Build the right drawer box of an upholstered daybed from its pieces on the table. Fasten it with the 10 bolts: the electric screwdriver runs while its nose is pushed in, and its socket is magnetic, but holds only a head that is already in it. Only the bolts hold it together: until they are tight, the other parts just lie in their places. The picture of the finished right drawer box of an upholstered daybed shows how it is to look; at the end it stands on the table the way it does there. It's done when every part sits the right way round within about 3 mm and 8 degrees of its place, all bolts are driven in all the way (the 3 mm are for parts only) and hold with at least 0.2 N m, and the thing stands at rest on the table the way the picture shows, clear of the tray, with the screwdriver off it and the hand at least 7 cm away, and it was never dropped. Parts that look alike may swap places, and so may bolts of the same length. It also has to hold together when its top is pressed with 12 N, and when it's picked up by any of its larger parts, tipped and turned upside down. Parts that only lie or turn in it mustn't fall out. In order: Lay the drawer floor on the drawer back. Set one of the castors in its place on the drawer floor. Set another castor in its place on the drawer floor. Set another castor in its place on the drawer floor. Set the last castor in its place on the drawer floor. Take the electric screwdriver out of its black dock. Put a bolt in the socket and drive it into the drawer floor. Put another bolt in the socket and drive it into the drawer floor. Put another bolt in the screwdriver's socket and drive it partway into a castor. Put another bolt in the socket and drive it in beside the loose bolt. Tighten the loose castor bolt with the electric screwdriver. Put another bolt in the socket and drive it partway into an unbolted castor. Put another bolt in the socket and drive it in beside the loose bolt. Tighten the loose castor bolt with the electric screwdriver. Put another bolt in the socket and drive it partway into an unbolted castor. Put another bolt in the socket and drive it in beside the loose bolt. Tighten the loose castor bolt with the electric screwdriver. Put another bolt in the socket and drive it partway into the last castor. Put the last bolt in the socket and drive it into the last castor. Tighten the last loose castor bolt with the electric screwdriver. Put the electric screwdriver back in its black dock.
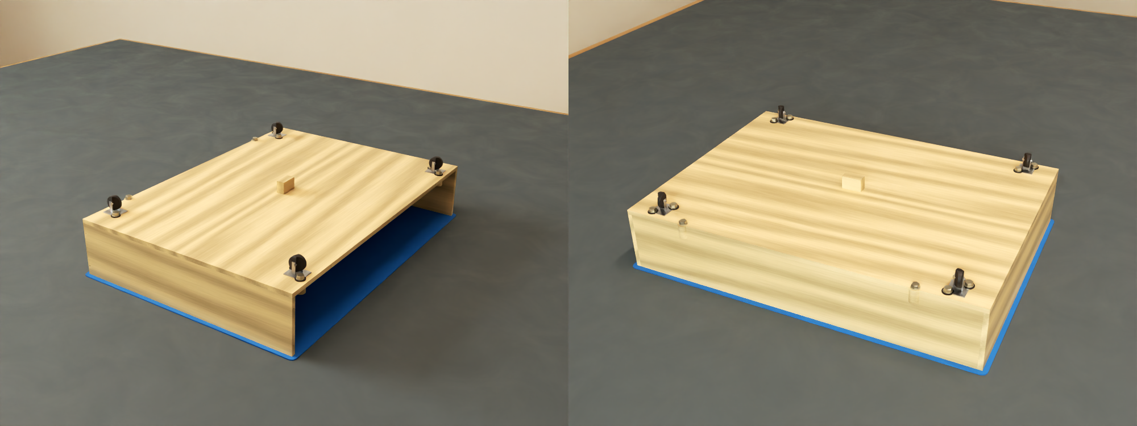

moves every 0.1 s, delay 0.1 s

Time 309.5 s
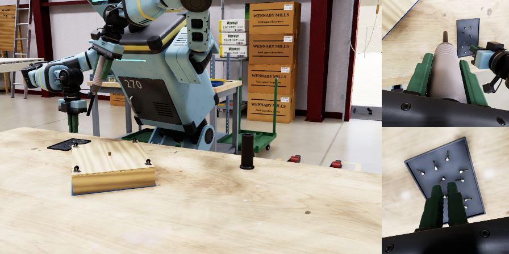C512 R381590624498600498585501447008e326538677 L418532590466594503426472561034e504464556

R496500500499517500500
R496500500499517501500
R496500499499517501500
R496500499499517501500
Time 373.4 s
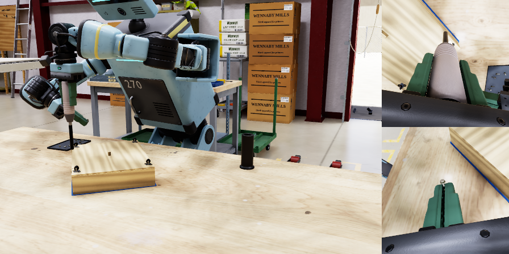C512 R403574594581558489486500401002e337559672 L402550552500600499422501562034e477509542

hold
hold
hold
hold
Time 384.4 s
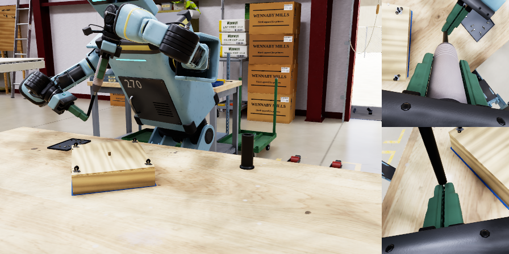C512 R404570594581558489487500401001e336557670 L418532592465594503484490598034e491503539

R501498500 L500499500494517502500
L500498500495510502500
L500503500501497500500
L499500500505486500500
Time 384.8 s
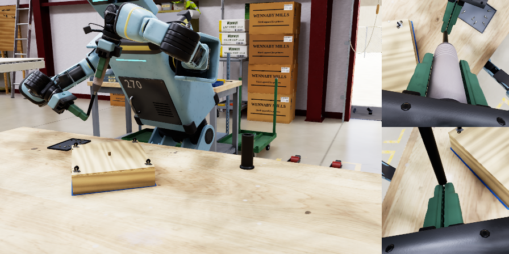C512 R404570594580558489487500401001e336557670 L418532592465594503506499600034e492502540

L499500500507482500500
L500500500505486500500
R500500500 L500500500502493500500
R500501500
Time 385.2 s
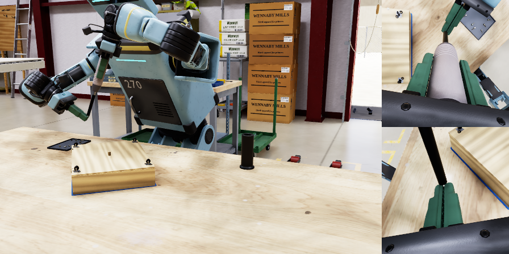C512 R404570594581558489487500401001e336557670 L418532592465594503485491598034e492502540

hold
hold
hold
hold
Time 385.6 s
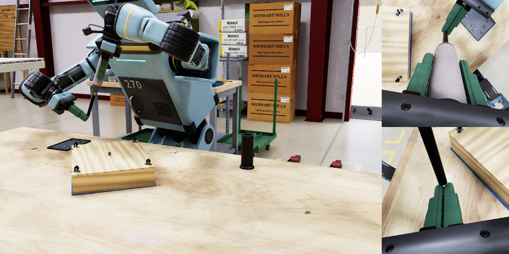C512 R404570593581558489487500401001e336557670 L418532592465594503483491598034e492502540

hold
hold
R500501501
hold
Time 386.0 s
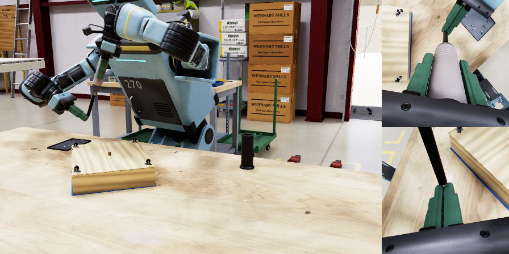C512 R404570593581558489487500401001e336557670 L418532592465594503483491598034e492502540

L500499500
R500501500
hold
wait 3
R500499500 L500499500499503501500
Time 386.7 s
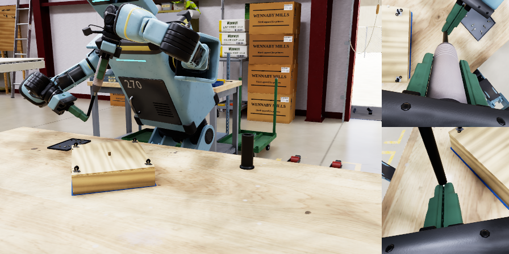C512 R404570594581558489487500401001e336558670 L418532592465594503483491598034e492502540

R501498500 L500499500498506501500
L500499500498505501500
L500499500
hold
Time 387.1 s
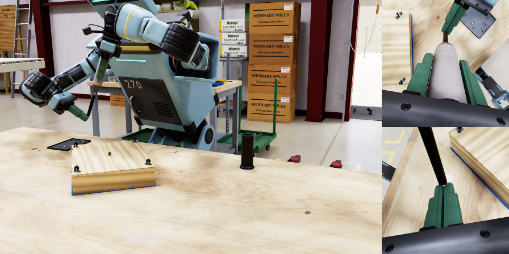C512 R404570594581558489486500401001e336557670 L418532592465594503490493599034e492502540

hold
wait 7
R501500500500500500514
R501500500500500500510
R500500500
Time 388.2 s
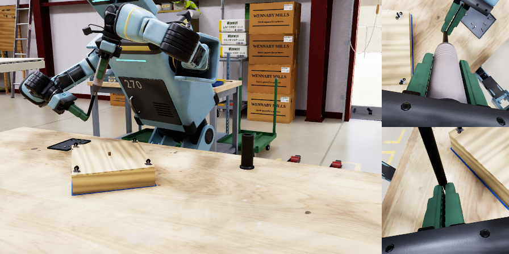C512 R405570594581558489487500401010e336557670 L418532592465594503490493599034e492502540

hold
hold
R495502501500500501500 L503496499
R490505502500501502500 L506492496500499499500
R486508505502502507503 L506493483500496498500
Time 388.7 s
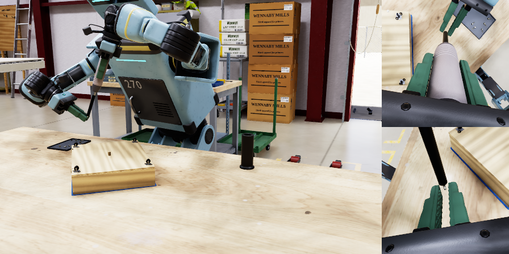C512 R404570594580559489487500401010e336557670 L418532591465594503490493599034e492502539

R483511507504503513500 L504498468501492497500
R483512507504504515496 L501503456502489495500
R484513508504505516500 L499505450502488494500
R484512508505505516500 L497505448501487495500
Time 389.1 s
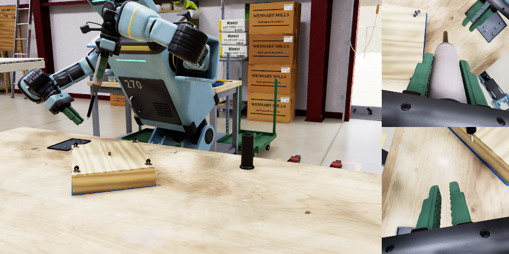C512 R397574596569571489482502402013e333553673 L420531579470595501478492597034e498503539

R485511508505504516500 L497504447501487495500
R485511508504504517500 L497504447501487494500
R486511508505504517500 L496504449501487494500
R485511508505504516500 L496504450501487494500e495497501
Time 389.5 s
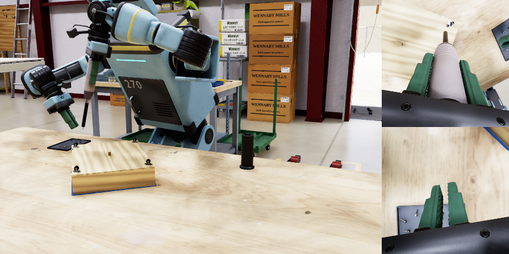C512 R390580600549587490474503403009e331548673 L419533555478598499459492591034e501506538

R485510509504504516500e497490497 L497505449501486495500
R484510509504505516500 L497506448501486495500e489498501
R486511509505505516500e499497492 L499509448501487494500
R485506506504504516500 L497502448500487495500e481493503
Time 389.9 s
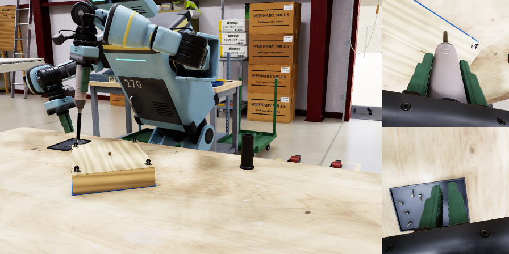C512 R384585604526597495467504406009e330544672 L417537532488599498440494580034e497507538

R486511510505504516500 L498508450501487494500
R484511508504504516500 L496504455500488495500
R486518510505504514500 L497511462500490495500
R491516506503503510500 L498510475500494497500
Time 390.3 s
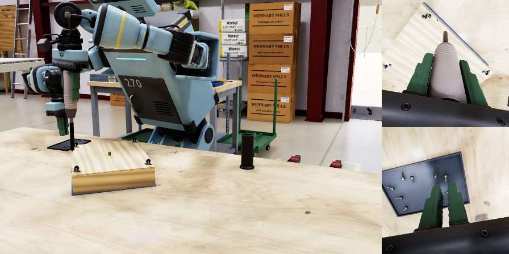C512 R377590607501600500460500408009e330542669 L417540510497600499426499567034e487505540

R497515503 L499509490499497499500
R499509501 L499505499499499500500
L499501501
R500500500
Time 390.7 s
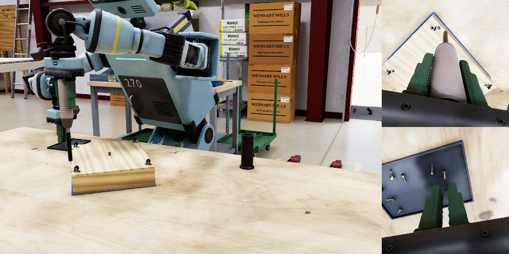C512 R375596609492600503458499409009e331544668 L416544504500600498422501562034e482506541

hold
hold
hold
hold
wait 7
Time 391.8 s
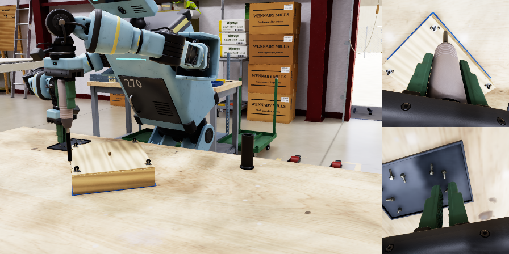C512 R375596609492600503458499409009e331544668 L416544504500600498422501562034e482506541

hold
hold
hold
hold
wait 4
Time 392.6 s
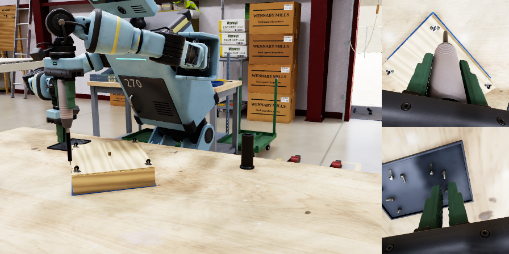C512 R375596609492600503458499409009e331544668 L416544504500600498422501562034e482506541

hold
hold
hold
hold
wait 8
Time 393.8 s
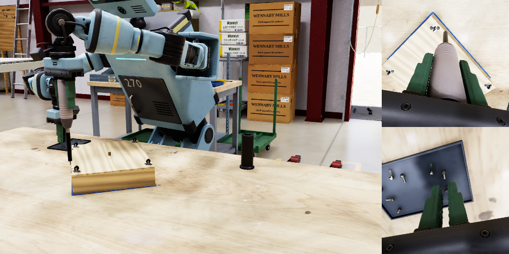C512 R375596609492600503458499409009e331544668 L416544504500600498422501562034e482506541

hold
hold
hold
hold
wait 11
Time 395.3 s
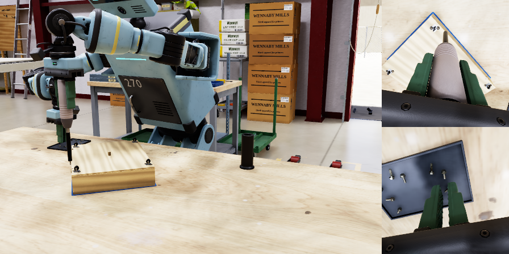C512 R375596609492600503458499409009e331544668 L416544504500600498422501562034e482506541

hold
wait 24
L500500501
L501502503
L502503503
